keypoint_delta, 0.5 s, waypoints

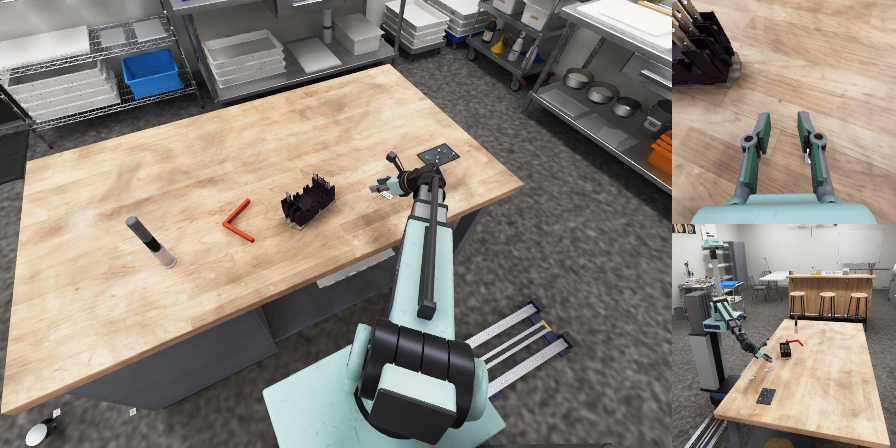R 146 826 749, -57 66 49, 66 1 75, 34. Base. Camera 899, 0 82 58, 100 0 0

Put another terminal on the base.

R568559493477458519476456520
